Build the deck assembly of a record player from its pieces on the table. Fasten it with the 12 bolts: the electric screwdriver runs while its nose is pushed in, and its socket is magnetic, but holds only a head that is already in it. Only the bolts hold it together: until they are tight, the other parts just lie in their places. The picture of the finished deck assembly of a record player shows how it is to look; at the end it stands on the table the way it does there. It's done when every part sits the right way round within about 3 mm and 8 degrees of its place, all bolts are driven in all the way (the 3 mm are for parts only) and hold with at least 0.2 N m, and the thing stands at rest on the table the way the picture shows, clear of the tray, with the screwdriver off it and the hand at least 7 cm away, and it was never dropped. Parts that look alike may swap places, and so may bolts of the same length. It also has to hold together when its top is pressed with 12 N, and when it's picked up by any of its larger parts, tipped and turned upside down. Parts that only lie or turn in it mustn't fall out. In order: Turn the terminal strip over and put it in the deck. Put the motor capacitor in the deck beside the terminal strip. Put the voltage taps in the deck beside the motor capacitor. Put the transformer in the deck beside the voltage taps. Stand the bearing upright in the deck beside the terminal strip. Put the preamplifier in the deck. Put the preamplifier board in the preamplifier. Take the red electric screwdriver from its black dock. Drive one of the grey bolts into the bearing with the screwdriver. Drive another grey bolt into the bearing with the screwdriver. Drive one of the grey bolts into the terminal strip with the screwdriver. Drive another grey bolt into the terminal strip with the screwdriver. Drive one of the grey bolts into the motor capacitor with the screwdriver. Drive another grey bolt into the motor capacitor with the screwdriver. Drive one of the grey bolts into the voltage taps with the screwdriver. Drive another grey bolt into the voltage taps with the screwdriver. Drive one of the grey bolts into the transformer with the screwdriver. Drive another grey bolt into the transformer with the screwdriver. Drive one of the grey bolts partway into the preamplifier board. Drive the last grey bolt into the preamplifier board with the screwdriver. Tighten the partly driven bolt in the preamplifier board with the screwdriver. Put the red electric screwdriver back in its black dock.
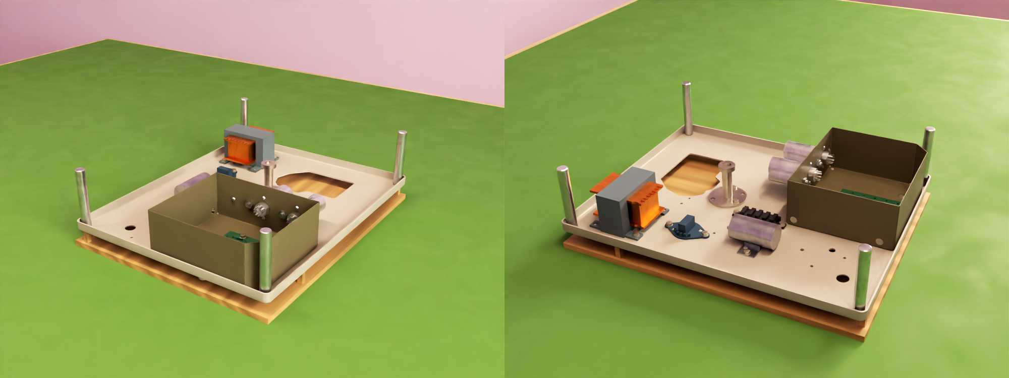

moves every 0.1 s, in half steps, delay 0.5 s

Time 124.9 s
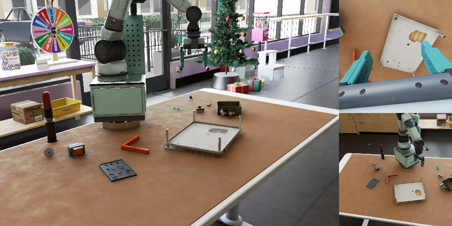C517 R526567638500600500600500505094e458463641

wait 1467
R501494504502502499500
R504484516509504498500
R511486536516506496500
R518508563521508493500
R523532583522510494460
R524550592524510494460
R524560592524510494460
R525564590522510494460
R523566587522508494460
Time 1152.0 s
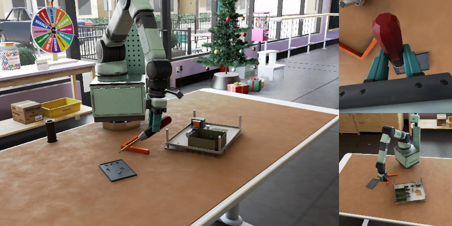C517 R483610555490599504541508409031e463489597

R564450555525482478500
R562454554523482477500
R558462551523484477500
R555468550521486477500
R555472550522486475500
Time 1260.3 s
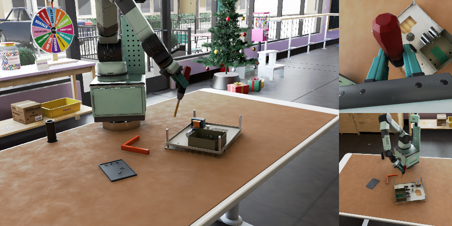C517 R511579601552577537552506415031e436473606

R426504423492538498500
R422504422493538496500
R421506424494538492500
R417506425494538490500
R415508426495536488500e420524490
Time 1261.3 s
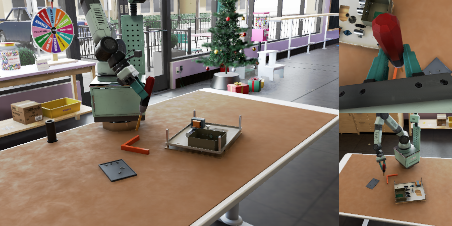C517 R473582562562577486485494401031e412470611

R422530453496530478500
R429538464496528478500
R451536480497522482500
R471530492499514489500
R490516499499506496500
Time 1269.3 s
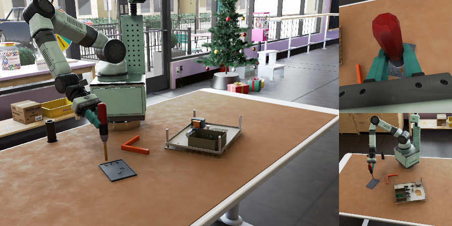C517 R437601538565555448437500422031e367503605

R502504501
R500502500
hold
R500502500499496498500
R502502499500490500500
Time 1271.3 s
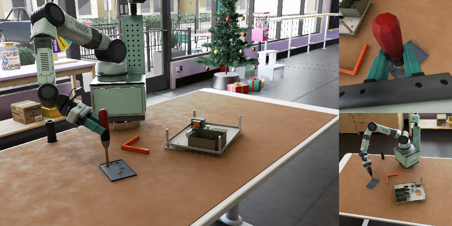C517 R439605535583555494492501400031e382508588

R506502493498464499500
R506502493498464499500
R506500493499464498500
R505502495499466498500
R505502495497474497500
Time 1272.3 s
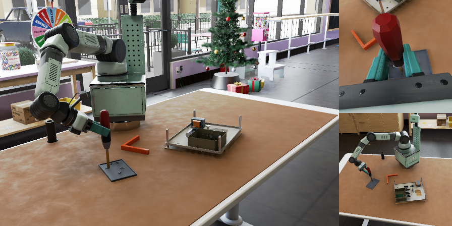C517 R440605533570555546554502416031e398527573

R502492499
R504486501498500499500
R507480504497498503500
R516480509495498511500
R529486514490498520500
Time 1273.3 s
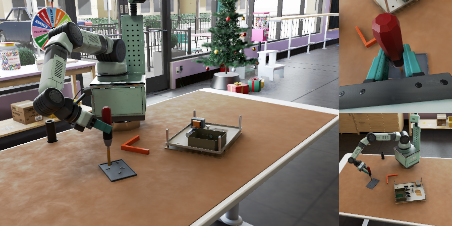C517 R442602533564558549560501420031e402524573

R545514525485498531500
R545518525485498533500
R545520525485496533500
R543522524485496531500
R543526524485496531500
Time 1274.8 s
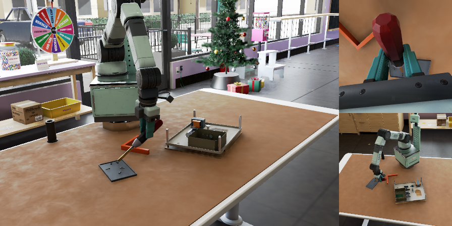C517 R475617551488598517557521421031e460497588

hold
hold
hold
R502498501499500502500
hold
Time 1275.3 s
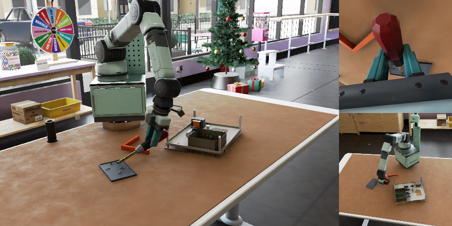C517 R478626553469595508555524420031e475505592

R500498500
hold
hold
hold
hold
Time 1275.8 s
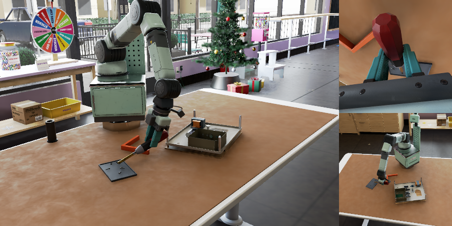C517 R478626553469595507555524420031e476505592

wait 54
R495502496
R487506494
R480506490
R480504490
R482504491
R484504491
R488504492
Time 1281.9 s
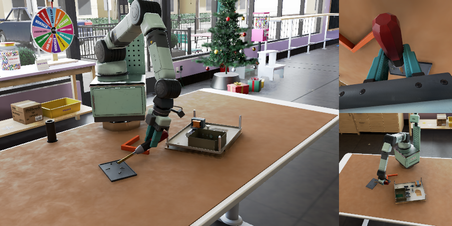C517 R478626552468595507555525420031e476505592

R491502493
R493502496
R495500496
R494500498
R497498497
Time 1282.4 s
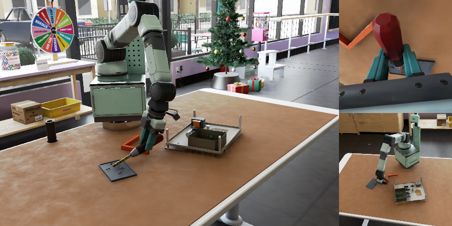C517 R473628550468595508555525420031e474507590

R495498496
R493498496
R491498495
R493496496
R495496496
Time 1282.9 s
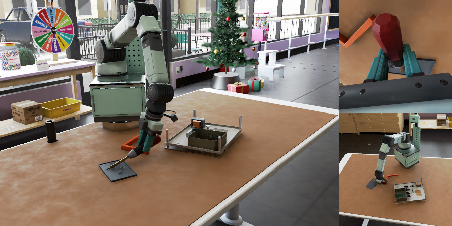C517 R471629549468595507555525420031e473507589

R496496499
R498498499
R498500499
R498502499
R498502499
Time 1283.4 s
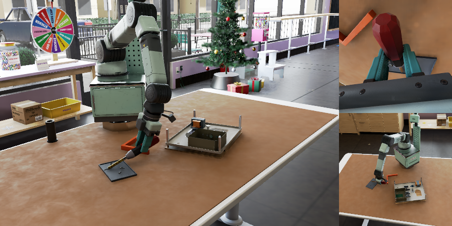C517 R469629548468595508555525420031e472507588

R500500500
R499500498
hold
hold
R498498499
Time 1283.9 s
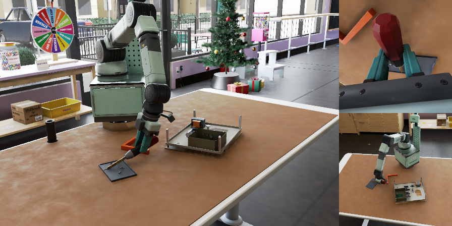C517 R468629548468595508554525420031e471507588

R498496499
hold
hold
R502496501
R505496504
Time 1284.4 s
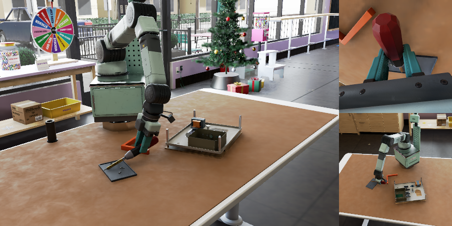C517 R468629548468594508554525420031e472508588

R512494508
R518492509
R522488510
R523488513
R522488512
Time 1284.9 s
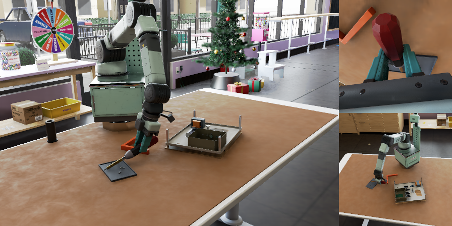C517 R468629548468595508554525420031e471507588

R518490509
hold
hold
R500498500
hold
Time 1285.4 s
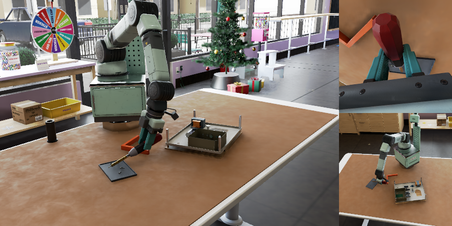C517 R473627550468595507554524420031e473506590

hold
hold
hold
hold
hold
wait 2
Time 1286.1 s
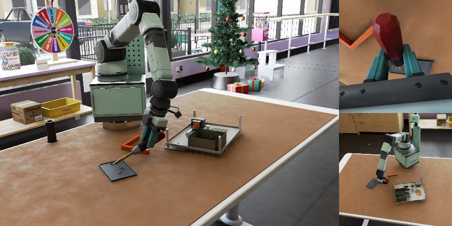C517 R475626551468595508555525420031e475505592

hold
hold
hold
hold
hold
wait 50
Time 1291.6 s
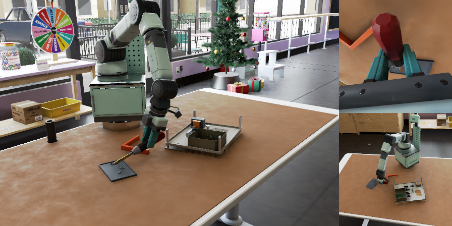C517 R475626551468595507555525420031e475505592

hold
hold
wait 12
R500492500502500501500
R499470502505498497500
R502444507510496494500
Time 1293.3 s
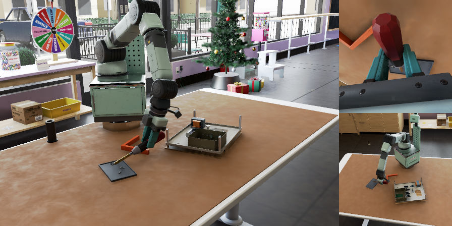C517 R475626551468595507555525420031e475505592

R509420519517492490500
R522410533522488487500
R531406546525488486500
R540414557525488484500
R549422563525486484500
R554430567526486482500
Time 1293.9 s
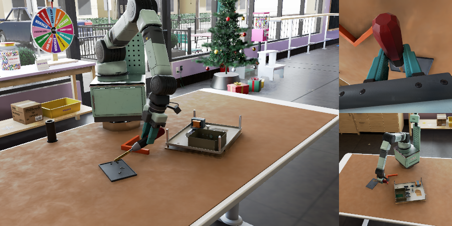C517 R475621552470595510556526422031e472501592

R556438567526488482500
R555446565526488482500
R557452565524488482500
R555458565524488482500e489492503
R553464562522490481500
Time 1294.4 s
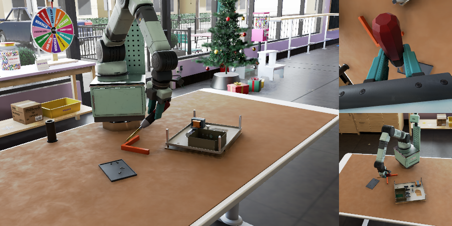C517 R484599564481594527568533434031e462488598

R551470562522490481500
R551474564522490481500
R551480564522490479500
R549486561522490479500
R547494557520490479500
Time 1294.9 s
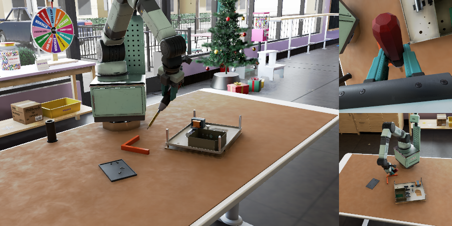C517 R498585581492589545580533450031e459483601

R545502554521490477500
R543512555522492475500
R538522550522492475500
R532536542522492475500
R522554531522492475500
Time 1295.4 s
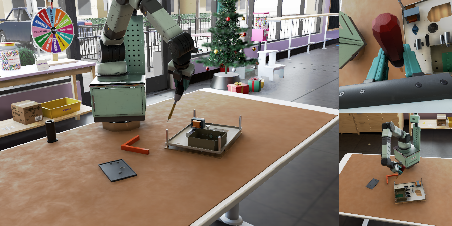C517 R511580597502579561590526464031e459483601

R509564519519494476500
R500558506513496483500
R496542499507498491500
R497520497
hold
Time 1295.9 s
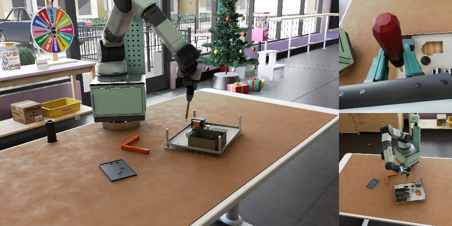C517 R522584611512565575596511475031e461491594

hold
R500498500501500498500
hold
hold
hold
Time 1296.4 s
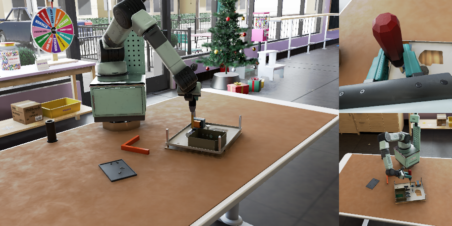C517 R523597613517555582598501479031e461504585

hold
hold
hold
hold
hold
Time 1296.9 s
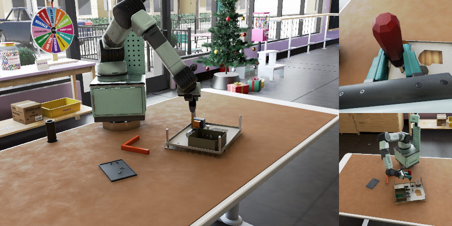C517 R523597613518555582598500479031e461504584

hold
hold
hold
hold
hold
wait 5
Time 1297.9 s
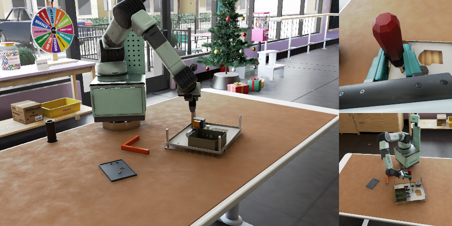C517 R523597613518555582598500479031e461504584

hold
hold
hold
hold
hold
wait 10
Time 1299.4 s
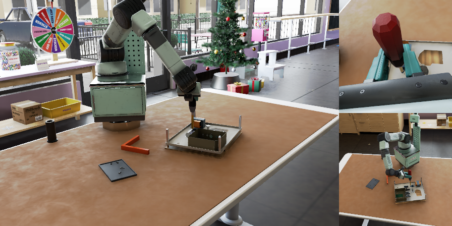C517 R523597613518555582598500479031e461504584

hold
hold
hold
hold
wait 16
R500502500
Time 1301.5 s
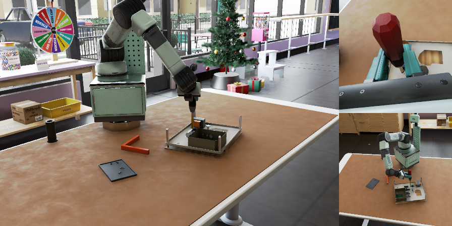C517 R523597613518555582598500479031e461504584

R500504500
R501508498
R501508498
R500510500
R500510500
hold
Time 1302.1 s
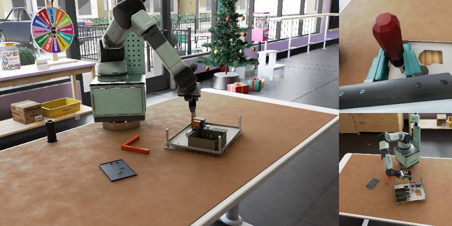C517 R523597613518555582598500479031e461504584

hold
R500498500
hold
hold
hold
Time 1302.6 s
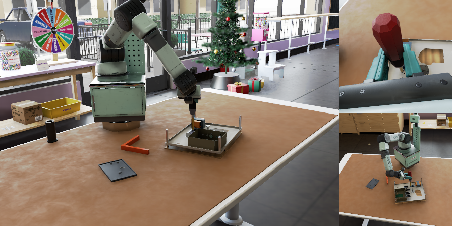C517 R523600613518555582598500479031e462506584

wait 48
R500502500
R500506500
R500508500
R500510500
R500510500
hold
R499506502500500500500
R499506502
hold
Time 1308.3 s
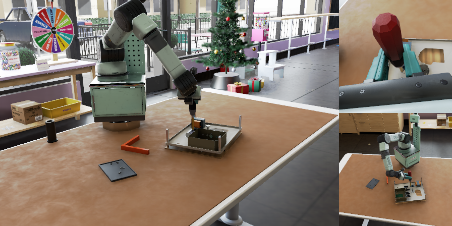C517 R523601613518555582598500479031e462507583

hold
hold
R499508502
hold
hold
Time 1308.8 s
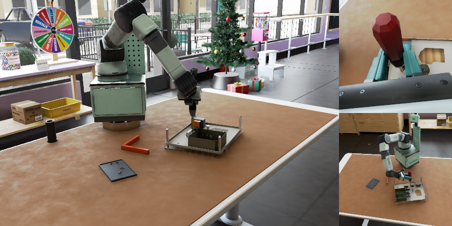C517 R523601613518555582598500479031e462507583

hold
hold
hold
hold
hold
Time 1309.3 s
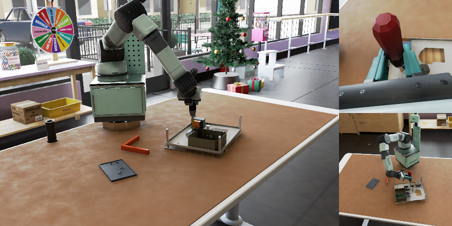C517 R523601613518555582598500479031e462508583

hold
hold
R499508502
hold
hold
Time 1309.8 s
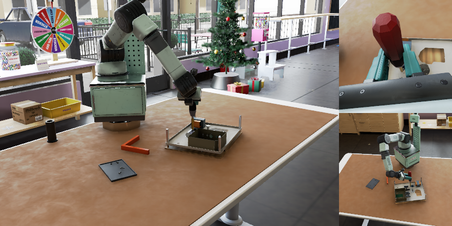C517 R523601613518555582598500479031e462508583

hold
hold
hold
hold
hold
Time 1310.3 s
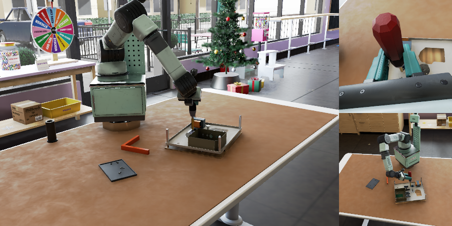C517 R523602613518555582598500479031e462508583

hold
hold
hold
hold
R499506502
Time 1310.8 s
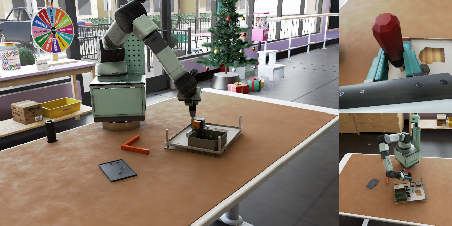C517 R523602613518555582598500479031e462508583

hold
hold
R500506500
hold
R499506502
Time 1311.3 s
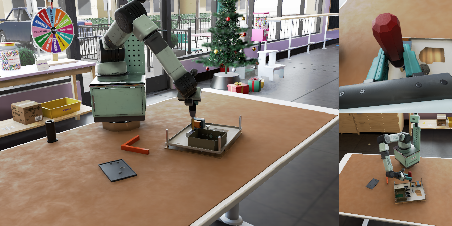C517 R523602613518555582598500479031e462508583

hold
R499506502
hold
hold
R499506502
